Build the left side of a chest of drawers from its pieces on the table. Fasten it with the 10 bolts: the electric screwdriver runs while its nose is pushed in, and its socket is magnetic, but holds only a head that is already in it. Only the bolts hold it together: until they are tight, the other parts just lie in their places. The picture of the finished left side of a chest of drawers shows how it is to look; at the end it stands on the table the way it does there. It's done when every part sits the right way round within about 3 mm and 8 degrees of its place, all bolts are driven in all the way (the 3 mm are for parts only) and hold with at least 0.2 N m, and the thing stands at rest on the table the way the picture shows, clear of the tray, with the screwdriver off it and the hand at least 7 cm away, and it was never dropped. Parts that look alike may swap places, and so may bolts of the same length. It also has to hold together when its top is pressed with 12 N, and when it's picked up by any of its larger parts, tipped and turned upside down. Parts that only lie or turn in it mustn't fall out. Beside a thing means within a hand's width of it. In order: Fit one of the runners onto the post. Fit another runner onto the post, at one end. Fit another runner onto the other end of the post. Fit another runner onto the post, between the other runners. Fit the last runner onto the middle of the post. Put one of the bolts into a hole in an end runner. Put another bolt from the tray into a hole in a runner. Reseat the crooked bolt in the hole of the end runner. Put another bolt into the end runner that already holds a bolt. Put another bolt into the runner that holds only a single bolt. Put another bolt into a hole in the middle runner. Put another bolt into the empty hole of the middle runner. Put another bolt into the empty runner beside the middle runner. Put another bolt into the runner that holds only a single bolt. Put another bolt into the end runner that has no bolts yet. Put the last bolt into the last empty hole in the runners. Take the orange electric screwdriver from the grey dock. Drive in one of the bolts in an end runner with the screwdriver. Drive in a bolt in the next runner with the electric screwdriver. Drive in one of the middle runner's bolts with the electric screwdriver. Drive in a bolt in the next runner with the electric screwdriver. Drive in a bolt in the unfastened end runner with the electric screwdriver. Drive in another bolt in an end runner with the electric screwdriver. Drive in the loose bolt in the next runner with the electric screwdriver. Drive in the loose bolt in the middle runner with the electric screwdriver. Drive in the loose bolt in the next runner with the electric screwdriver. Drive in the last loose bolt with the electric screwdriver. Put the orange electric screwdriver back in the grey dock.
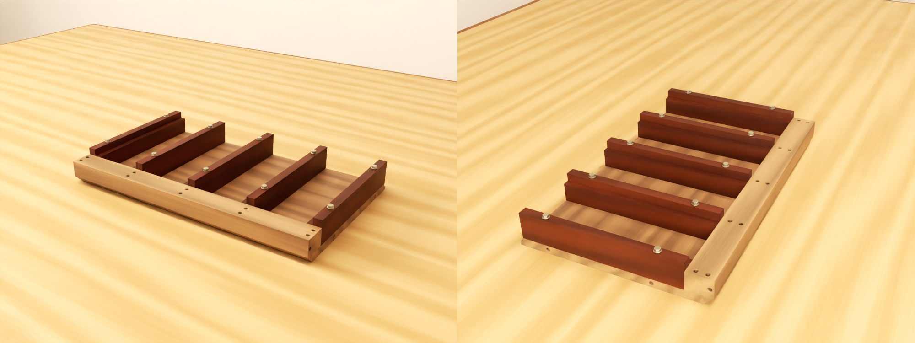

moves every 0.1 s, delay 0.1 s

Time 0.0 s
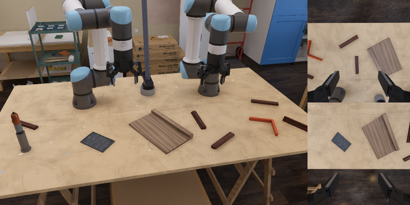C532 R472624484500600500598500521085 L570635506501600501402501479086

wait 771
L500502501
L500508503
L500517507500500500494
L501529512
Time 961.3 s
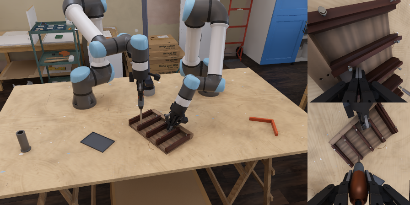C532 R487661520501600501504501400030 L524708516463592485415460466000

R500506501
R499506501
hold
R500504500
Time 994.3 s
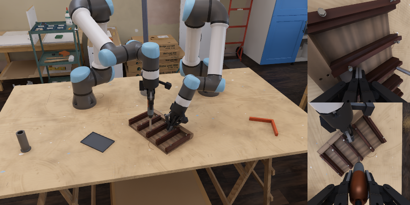C532 R500665506501600501504501400030 L524708516463592485415460466000

hold
hold
hold
hold
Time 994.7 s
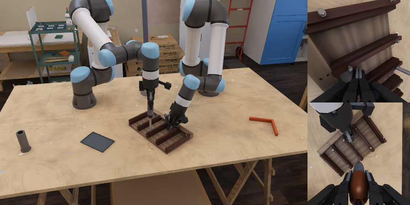C532 R499665506501600501504501400030 L524708516463592485415460466000

hold
hold
hold
hold
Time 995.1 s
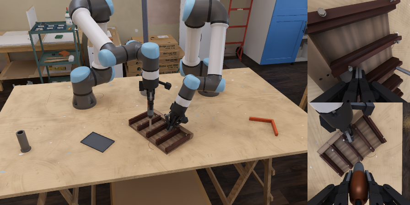C532 R499665506501600501504501400030 L524708516463592485415460466000

R500506501
hold
hold
hold
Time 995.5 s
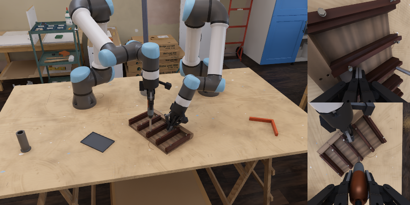C532 R500665506501600501504501400030 L524708516463592485415460466000

hold
hold
hold
hold
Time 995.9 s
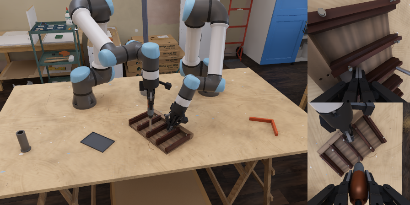C532 R500665506501600501504501400030 L524708516463592485415460466000

hold
hold
hold
hold
